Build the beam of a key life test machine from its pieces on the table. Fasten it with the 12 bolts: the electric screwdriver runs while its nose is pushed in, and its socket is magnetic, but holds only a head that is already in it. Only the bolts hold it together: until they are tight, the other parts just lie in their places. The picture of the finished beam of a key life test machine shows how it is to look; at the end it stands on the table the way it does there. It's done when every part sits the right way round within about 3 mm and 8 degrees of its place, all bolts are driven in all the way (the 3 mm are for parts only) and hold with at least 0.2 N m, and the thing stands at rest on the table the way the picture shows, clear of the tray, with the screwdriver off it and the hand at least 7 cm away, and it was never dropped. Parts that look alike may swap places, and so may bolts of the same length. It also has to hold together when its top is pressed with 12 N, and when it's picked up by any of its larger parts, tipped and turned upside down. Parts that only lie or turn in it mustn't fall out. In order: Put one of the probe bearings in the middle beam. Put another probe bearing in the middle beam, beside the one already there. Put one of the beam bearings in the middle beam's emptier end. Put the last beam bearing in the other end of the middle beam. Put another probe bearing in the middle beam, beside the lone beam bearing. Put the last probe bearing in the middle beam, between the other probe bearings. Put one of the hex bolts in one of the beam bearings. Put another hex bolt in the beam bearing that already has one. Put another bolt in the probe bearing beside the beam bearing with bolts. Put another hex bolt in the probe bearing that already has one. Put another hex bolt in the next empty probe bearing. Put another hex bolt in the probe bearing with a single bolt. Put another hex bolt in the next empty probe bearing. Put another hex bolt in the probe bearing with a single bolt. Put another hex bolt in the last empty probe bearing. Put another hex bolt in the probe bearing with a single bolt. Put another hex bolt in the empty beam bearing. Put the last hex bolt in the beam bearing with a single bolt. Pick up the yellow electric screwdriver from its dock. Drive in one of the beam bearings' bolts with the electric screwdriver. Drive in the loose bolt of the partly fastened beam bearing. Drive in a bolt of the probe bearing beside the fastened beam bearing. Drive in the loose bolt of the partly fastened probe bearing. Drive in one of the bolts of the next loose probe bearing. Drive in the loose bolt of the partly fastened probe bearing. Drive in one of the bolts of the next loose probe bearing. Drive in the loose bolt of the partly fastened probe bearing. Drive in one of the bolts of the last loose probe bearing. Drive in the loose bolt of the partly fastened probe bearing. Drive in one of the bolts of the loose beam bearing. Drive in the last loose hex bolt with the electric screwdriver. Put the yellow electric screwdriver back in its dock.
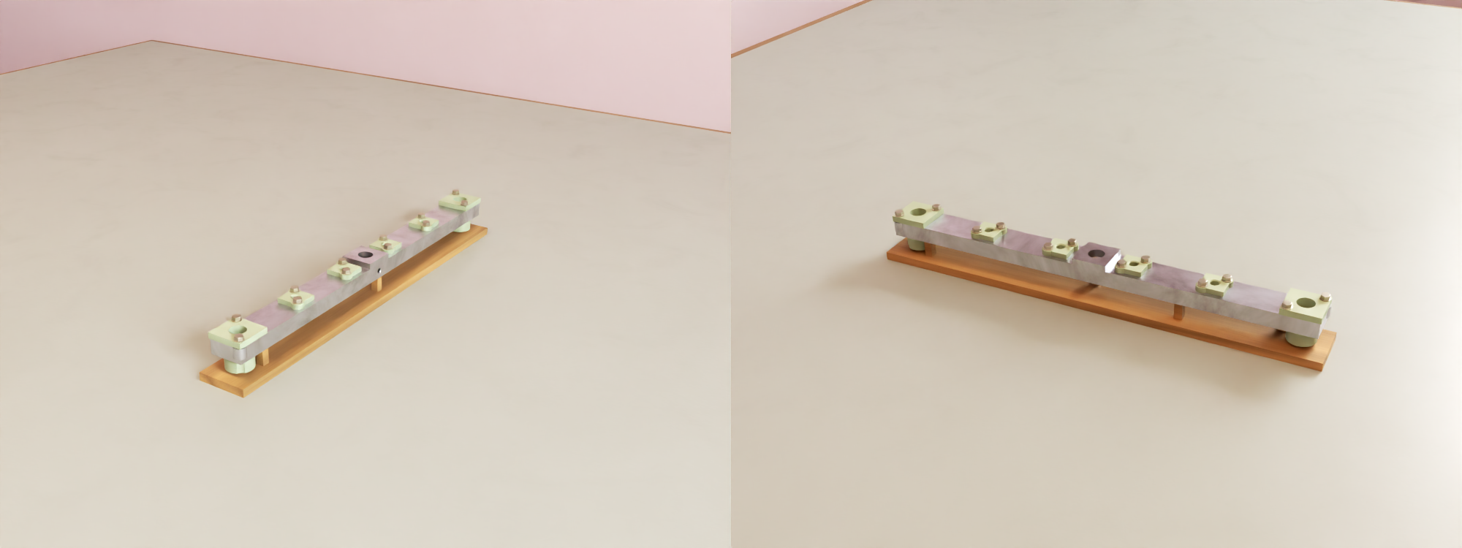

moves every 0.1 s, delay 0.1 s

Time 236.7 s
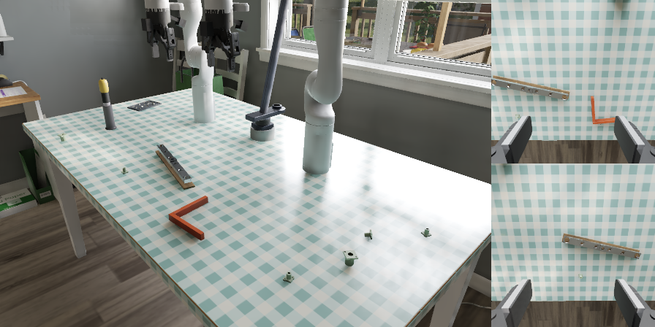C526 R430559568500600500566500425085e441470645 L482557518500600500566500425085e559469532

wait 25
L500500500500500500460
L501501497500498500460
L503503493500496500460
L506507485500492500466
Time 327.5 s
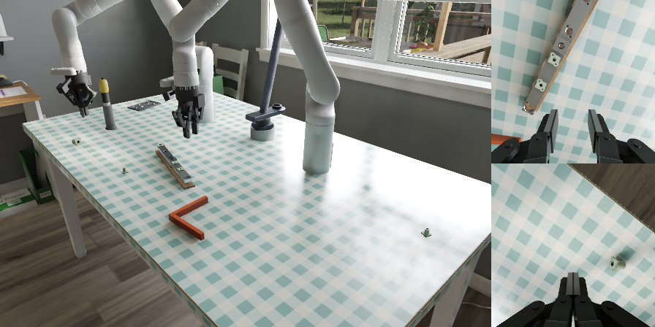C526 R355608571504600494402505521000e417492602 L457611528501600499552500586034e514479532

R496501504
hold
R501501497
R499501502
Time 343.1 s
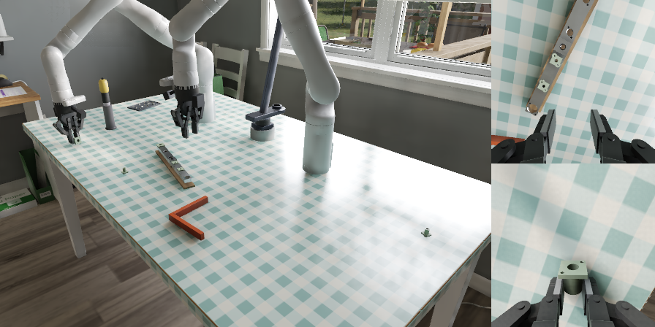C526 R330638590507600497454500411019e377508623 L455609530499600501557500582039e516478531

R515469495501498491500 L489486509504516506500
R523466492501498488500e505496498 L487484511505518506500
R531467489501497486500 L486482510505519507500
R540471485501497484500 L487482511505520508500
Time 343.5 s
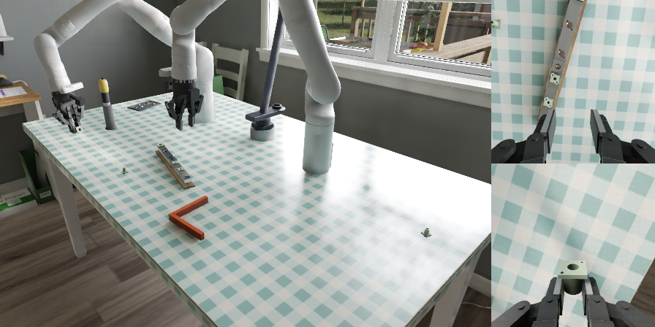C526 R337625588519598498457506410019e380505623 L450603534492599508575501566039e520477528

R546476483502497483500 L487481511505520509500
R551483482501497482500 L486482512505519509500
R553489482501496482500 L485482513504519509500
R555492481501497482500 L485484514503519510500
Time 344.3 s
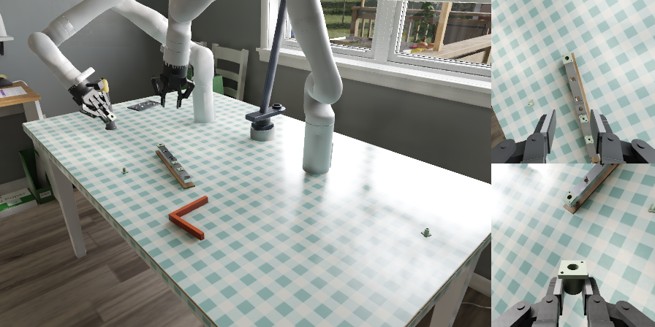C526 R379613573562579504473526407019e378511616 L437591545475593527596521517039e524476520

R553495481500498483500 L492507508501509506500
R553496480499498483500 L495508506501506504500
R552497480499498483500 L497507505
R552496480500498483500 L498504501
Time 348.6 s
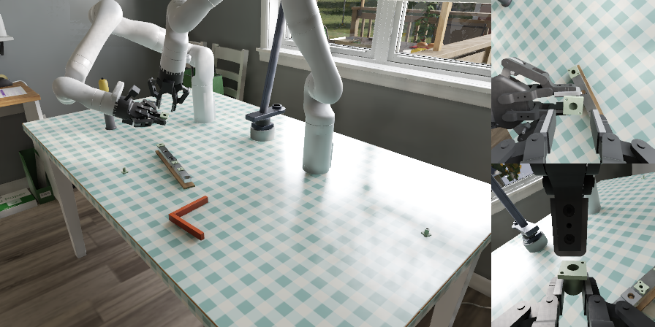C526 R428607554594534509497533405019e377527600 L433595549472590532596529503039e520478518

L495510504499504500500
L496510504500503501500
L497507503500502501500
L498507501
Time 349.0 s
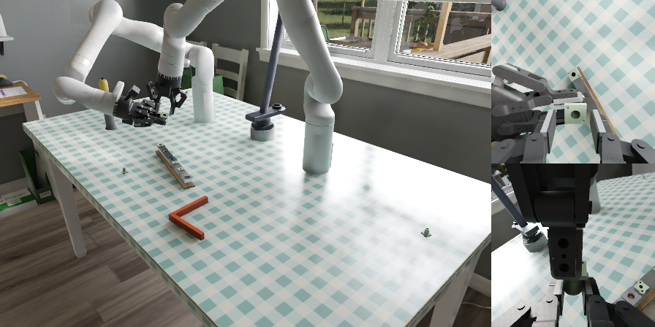C526 R428607554594534509497533405019e377527600 L431599551473591533596529498039e516480517

L498505502
L499504502
L500503501
hold
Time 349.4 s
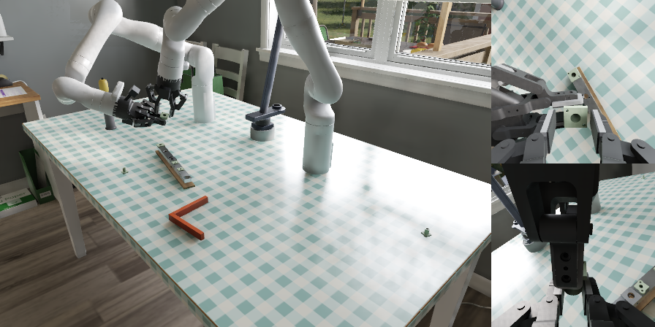C526 R428607554594534508497533405019e377527601 L431601551472590532595530498039e515480517

hold
hold
L500501500500500499461
hold
hold
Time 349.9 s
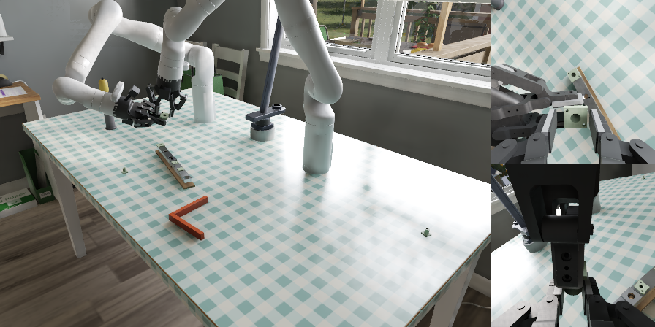C526 R428607554593535508497532405019e377527601 L431601551473591533596529498025e514480516

L499501501
hold
hold
hold
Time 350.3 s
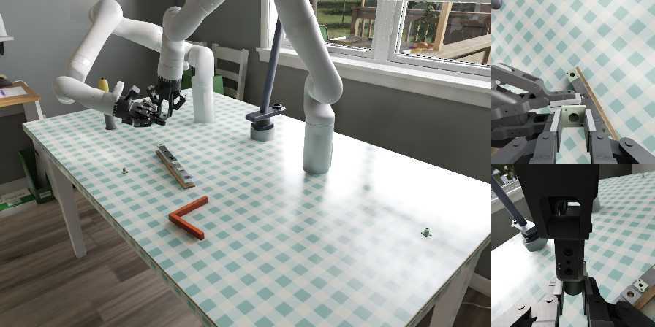C526 R428607554593535508496532405019e377527601 L431601551473591533596529499023e514480517

hold
hold
hold
hold
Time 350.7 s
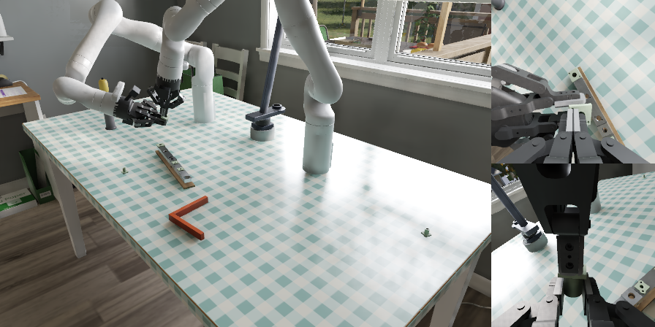C526 R428607554593534509497533406019e377527600 L430600551472590532595530498000e514480517

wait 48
L502502501
R500500500 L500500500500500500500
hold
hold
hold
hold
hold
hold
hold
hold
hold
hold
hold
hold
hold
hold
hold
hold
hold
hold
hold
hold
hold
hold
hold
hold
hold
hold
hold
hold
hold
L500500500500500500539
L501499500
L501497499
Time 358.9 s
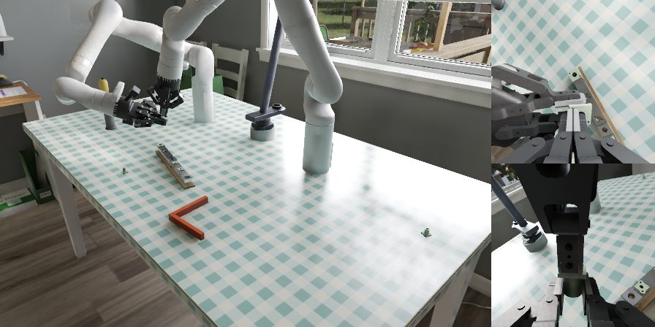C526 R428607554594534509497533405019e377527600 L430600551472590532595530498000e515480517

L501493498
L501491497
L502490496
L503491496
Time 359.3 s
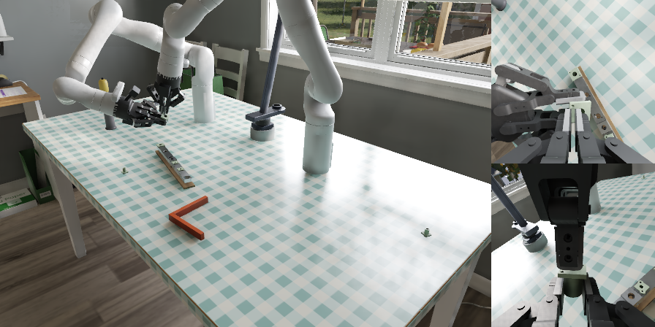C526 R428607554594534509497532405019e377527600 L431597550472590532595530499026e517479517

L502492497
L501494499
L501497499
hold
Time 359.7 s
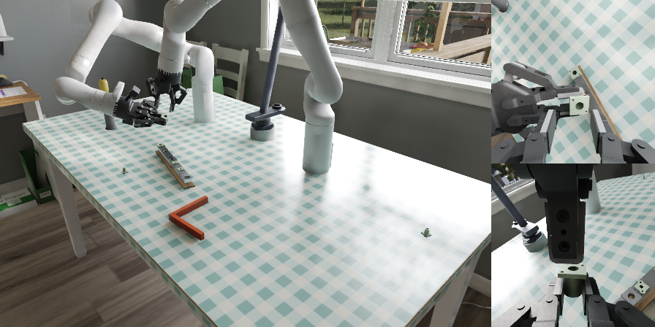C526 R428607554594534509497533405019e377527600 L432594549472590532595530498039e519478517

hold
hold
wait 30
L500501500500500501500
L501502500500500503500
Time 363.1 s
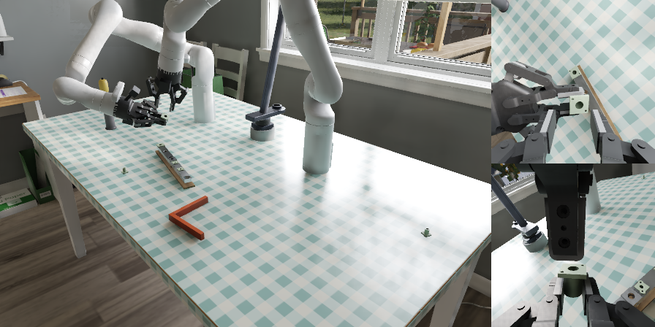C526 R428607554594534509497533405019e377527600 L432595549472590532595530498039e519478517

L502505501501499505500
L502507502501498507500
L503509502501498508500
L503508501500499509500
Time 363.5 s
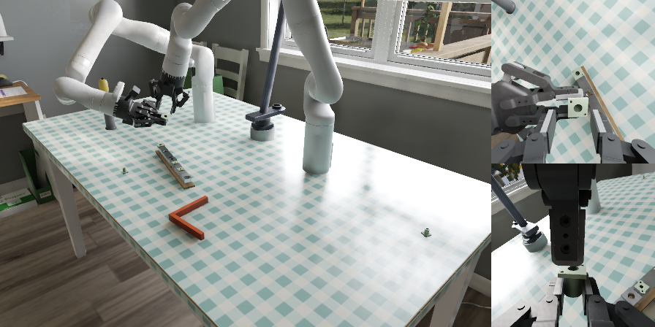C526 R428607554594534508497532405019e377527600 L432597550463587533592539501039e522477515

L504507500500499508500
L503505501500499506500
hold
hold
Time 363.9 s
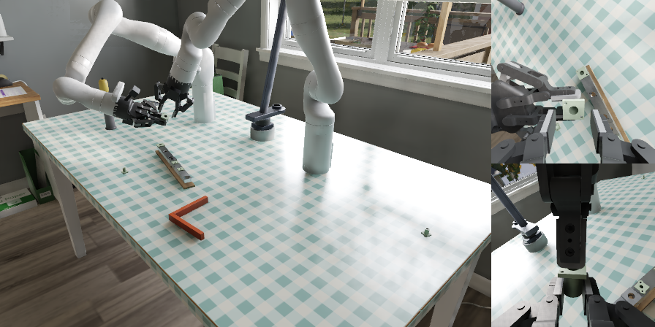C526 R428607554594534509497533405019e377527600 L434600550456584532589546502039e524477512

hold
L500500500
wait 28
L499501500
L499502501
L498504501
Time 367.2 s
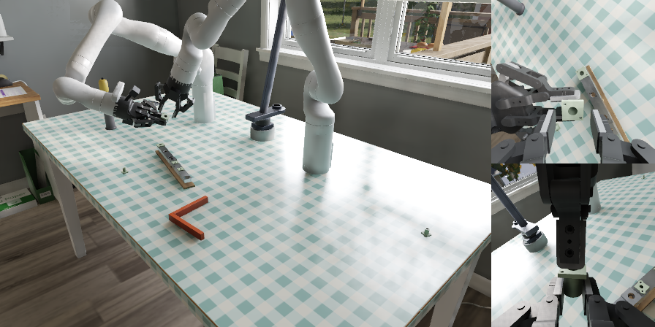C526 R428607554594534509497533405019e377527600 L433600550456584532589546502039e523477512

L498505502500499500500
L498505502501499499500
L498505502
L498503500
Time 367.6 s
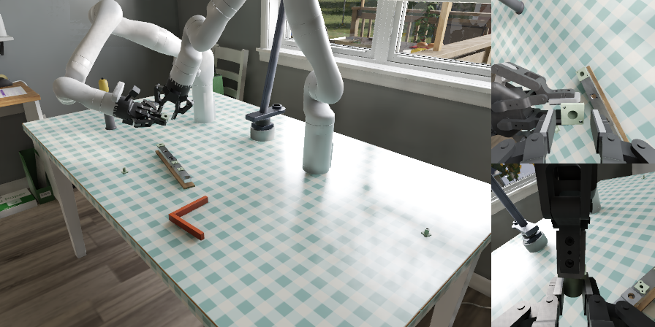C526 R428607554594534509497533405019e377527600 L433602551456584533589546503039e521479511

L499501501
L499500501
hold
hold
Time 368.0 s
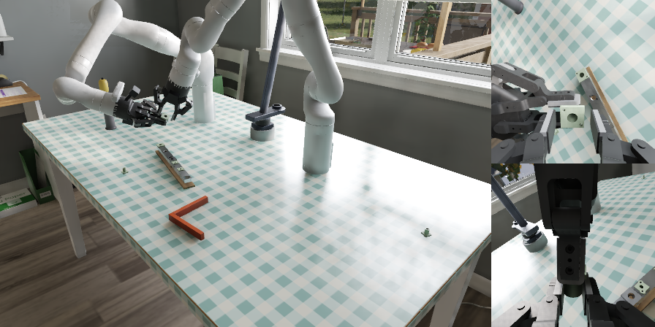C526 R428607554594534509497533405019e377527600 L432602551456584533589546503039e520479511

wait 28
L500500500500499500461
hold
hold
hold
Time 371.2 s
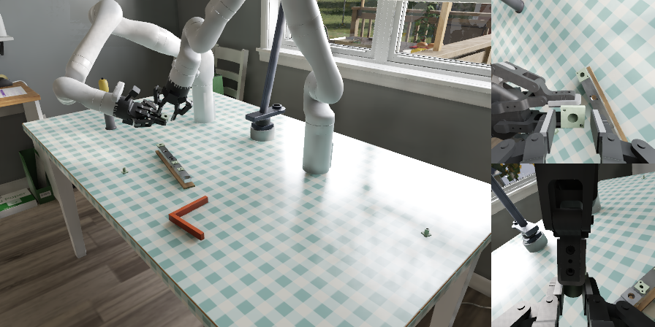C526 R428607554594534509497533405019e377527600 L432603551456584532589546504026e521479512

hold
hold
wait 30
R500500500500500500515
R500500500500500500513
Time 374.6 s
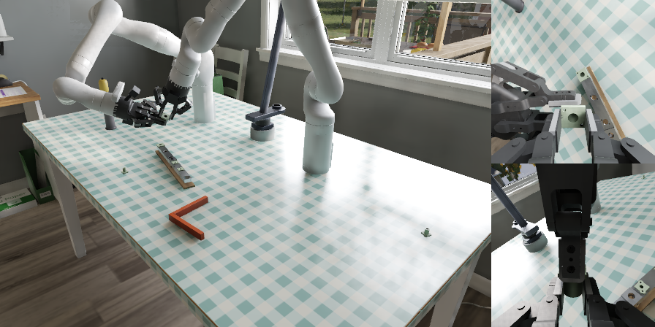C526 R428607554594534509497533406019e377527600 L432603551456584532589546503025e521479512

hold
hold
hold
R498499500 L501498499
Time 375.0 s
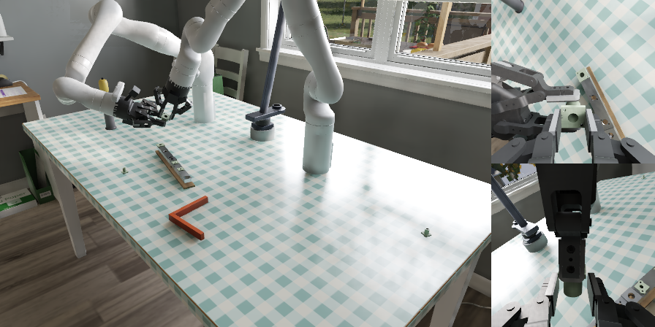C526 R428607554594534509497533406032e377527600 L432603551456584532589546503025e521479512

R496498499 L502496499
R491497498500500501500 L504492496499500499500
R486496497500500503500 L507489492499499497500
R480496496500500507505 L510486486498497495500
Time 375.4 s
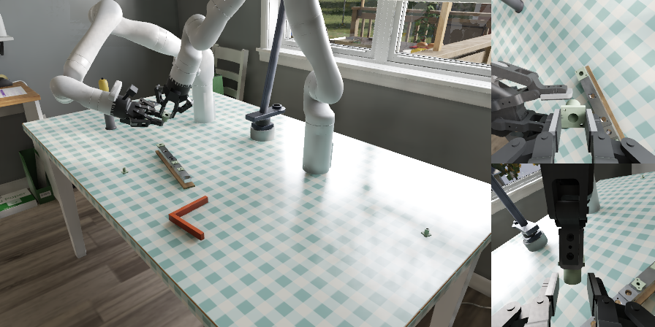C526 R425606553593536509496533406032e376527601 L434600549457585531590544504025e524477514

R476495494499500511500 L514487481497495493500
R474497491499500516500 L516491475496493491500
R473500488499500520500 L516496469494491488500
R474504485499501523500 L515503466493490487500
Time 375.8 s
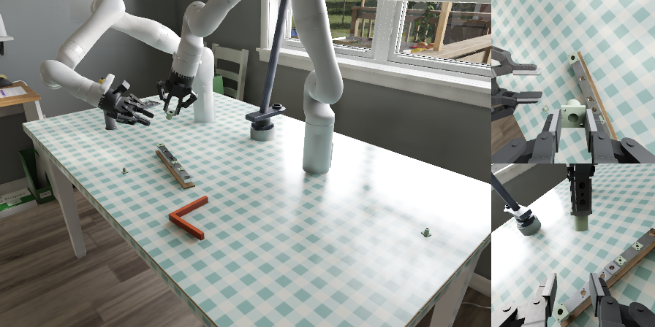C526 R414605549583555508489530405037e381520601 L440596539465591523594533511025e530474520

R474506482499501526500 L515510464492489486500
R476508480499501526500 L515516464492489486500
R477510480499501526503 L513520466491489487500
R477514482499501527500 L512524467491488487500
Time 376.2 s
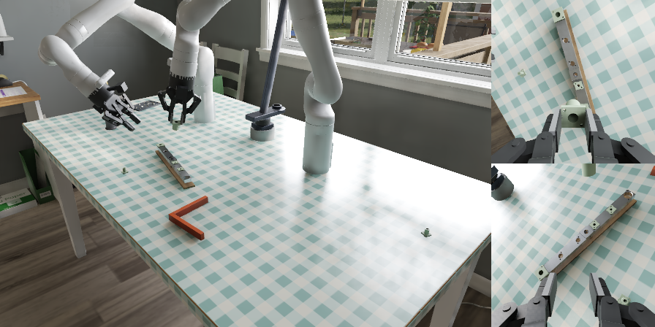C526 R403609542558581506478523405037e392510599 L447601524481598508596517523025e524475522

R480514480498501527497 L512526468490488488500
R482517481498501526500 L511529470490489488500e467513511
R484520482498501526500 L510531474489489489500
R488522485498501524500 L508532478490490490500
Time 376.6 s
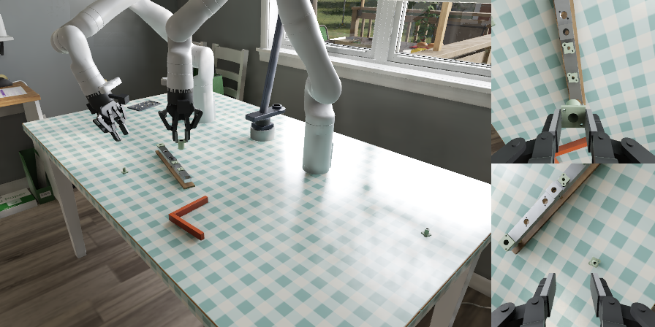C526 R395616534525597503470511405034e406503594 L451612512498600493592505538025e511481526

R491523489498501521500e537491487 L506531483491491492500
R494522494499501516500 L505529488493493494500
R497519496499500511500 L502525493495496496500
R498515498499500507500 L500518496497498498500
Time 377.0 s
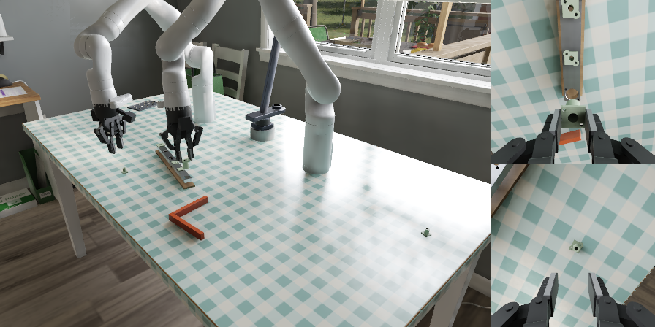C526 R392624530502600501468502405034e418502589 L453624506508598483588501547025e499488529

R500512500 L500512499
R501506500
L500502500
L500500500
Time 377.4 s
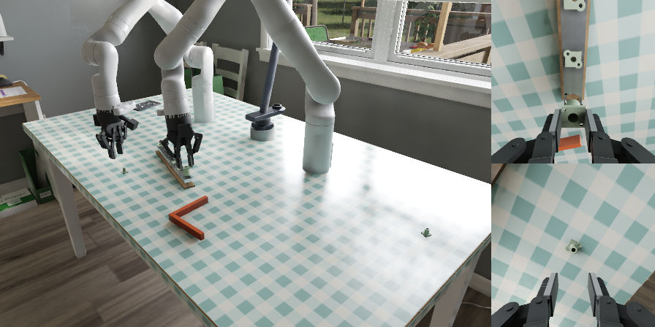C526 R392628530499600501468501405034e419502588 L453627506509598482588501548025e497490530

hold
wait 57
R501501500500500500490 L500501500
R503505499 L500502500
R505510497 L500504500499499500500
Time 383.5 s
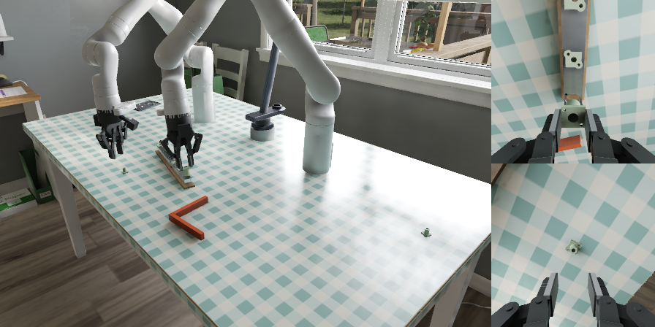C526 R393628530499600501468500405033e419502588 L453628506509598482588501548025e497490530

R509515496 L500504500
R511518496 L500504501
R510518497 L500504501
R506516498 L500503501
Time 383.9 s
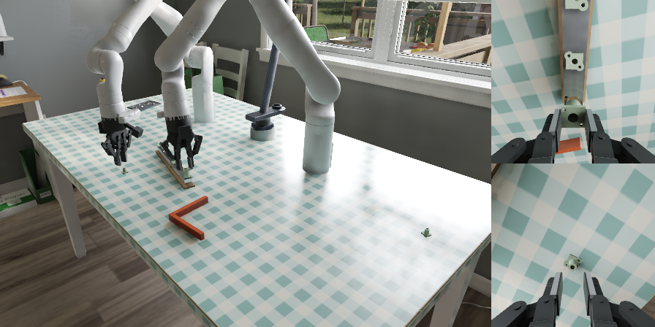C526 R397635528499600501468501405024e420506584 L453629506509598482587501549025e495491530

R502513499 L500502501
R501511501
R500507501 L499501501
L499501501501500501500
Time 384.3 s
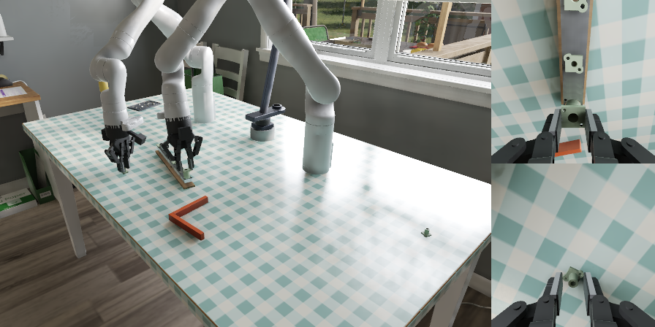C526 R397640528499600501468501405024e419508583 L453630506509598482587501549025e495491530

R499501500 L500501500505500503500
L501500498508500504500
L501500497510500505500
R500500500 L502501497510500505500
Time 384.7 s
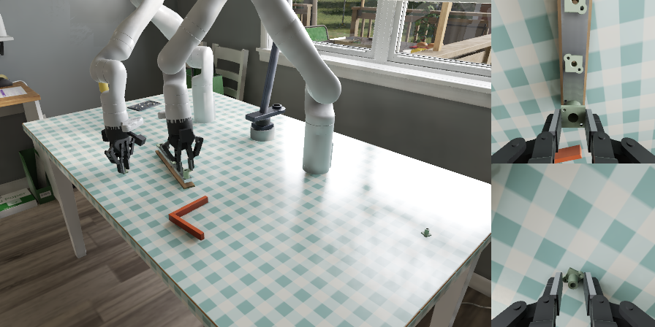C526 R397640528499600501468500405024e419508583 L453630506504599491587501549025e498489523

L501500497508500505500
L501500497505500503500
L500500498503500501500
hold
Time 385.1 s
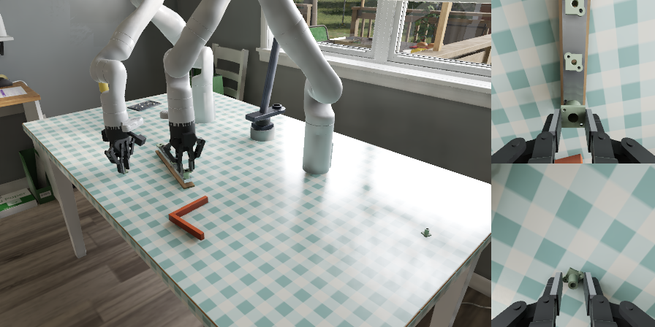C526 R397640528499600501468500405024e419508583 L454630505500600500587500548025e501488515

hold
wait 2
R500500500500500500476 L500501500
L501503499
L501506499
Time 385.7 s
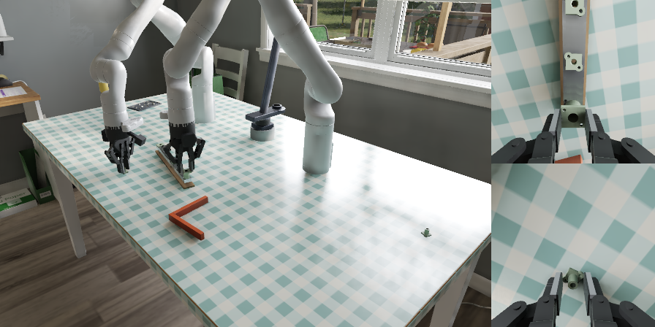C526 R397640528499600501468500405024e419508582 L454631505500600500587500548025e501489515

L501507499
L501507499
L500507500
L500506500
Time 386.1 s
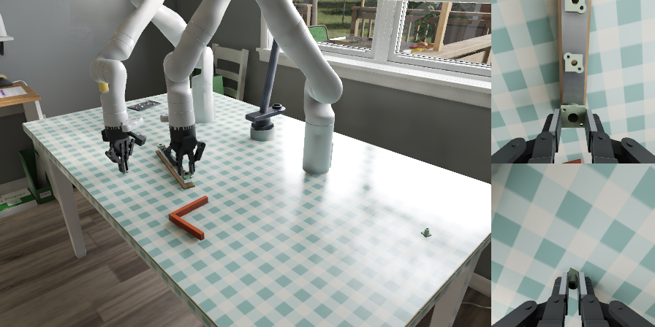C526 R397640528499600501468500405009e419508583 L454633504500600500587500548025e499490514

L500505500
L501503500
L501502500
hold
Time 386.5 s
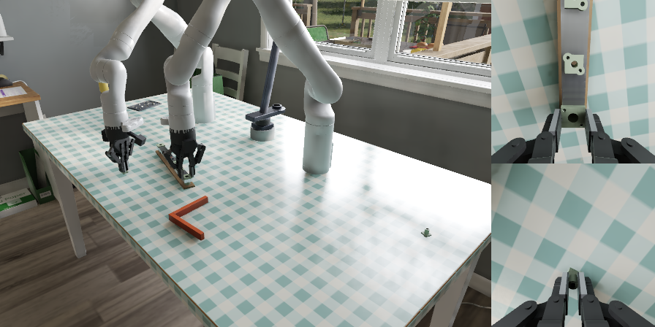C526 R397640528499600501468500405009e419508582 L454635504500600500587500548025e498491514

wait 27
L501502501500500500515
L501502501500500500513
hold
hold
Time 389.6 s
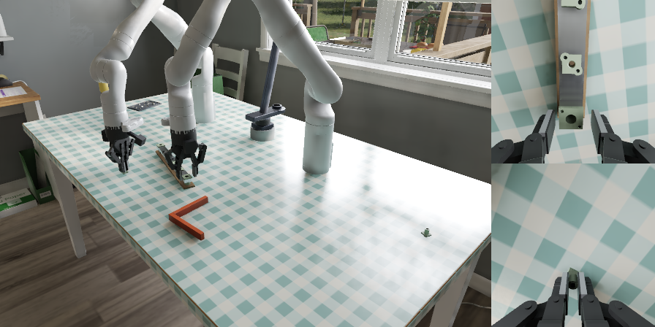C526 R397640528499600501468500405009e419508582 L454636505500600500587500549038e498491514

L499498500
R500498500 L499497499
R500494500 L499494499
R500488499498501498500 L499489500502498501500
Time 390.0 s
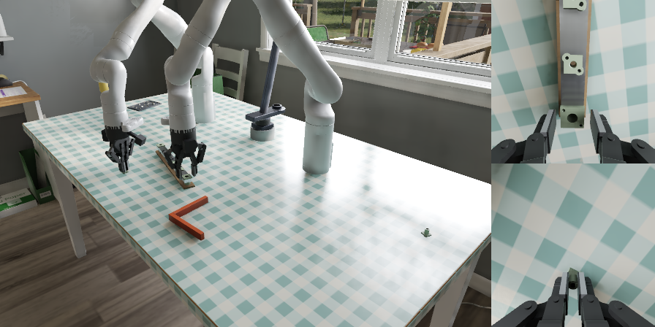C526 R397639528499600501468501405009e419508583 L454634504499600500587501548039e499490514

R500483499496503496500 L499483500504496503494
R500479500493506493500 L497478499506492505500
R501476500491509490500 L495475500509489506500
R501476501488512486500 L492473501514486508500
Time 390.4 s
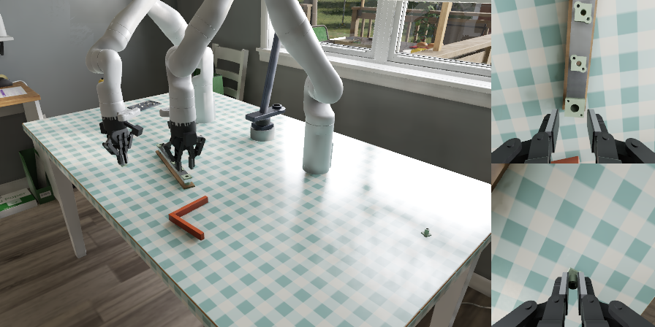C526 R398631528508599492460495409009e414502591 L453626505493599508582502558032e507486510

R502476500486513483500 L490472501517484509500e530492475
R502477501486514481500 L488472501518483509500
R502476500486514480500e463494541 L486473503520483509500
R502475501486514479500 L484473502521483508500
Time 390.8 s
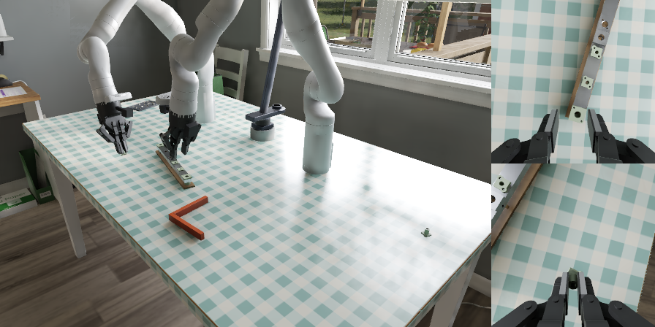C526 R399621528528591469441491420009e400497607 L448614506476593528566494575033e519483500

R503475501487513478500 L481474502522483507500
R502474502487512477500 L481474503523484506500
R503474502488511476500 L481474504523485506500
R502474502489511475500 L480474505524486505500
